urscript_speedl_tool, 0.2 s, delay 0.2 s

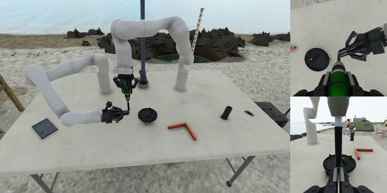R -108 620 616, 93 14 35, 35 0 -94, 3. L -89 452 623, 1 100 0, -100 1 8, 30. Camera 741, 1 62 78, 100 -2 0

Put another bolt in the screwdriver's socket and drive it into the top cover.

speedl(in_tool([0.001, 0.001, 0.001, 0.00, 0.00, 0.00]), a=5) # right
rq_move(248) # right
speedl(in_tool([0.000, 0.000, 0.023, 0.00, 0.00, 0.00]), a=5) # left
rq_move(255) # left
